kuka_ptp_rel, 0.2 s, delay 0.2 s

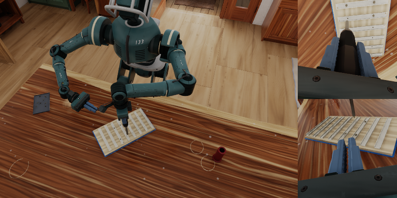R joints 36 58 -58 103 -33 40 -93, 435 -107 82, 16 97 -18, 99 -16 1, 5. L joints 98 28 -86 87 -84 98 1, 496 109 190, 1 1 -100, -86 -51 -1, 28. Torso joints 300. Base. Camera 978 407 1072, -57 -20 -80, -32 95 -1

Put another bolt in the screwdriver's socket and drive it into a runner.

R: GRIP(7.6)
L: PTP_REL {A1 -0.36, A2 -0.52, A3 -0.18, A4 -0.44, A5 -0.34, A6 -0.37, A7 0.02}
L: GRIP(0.0)
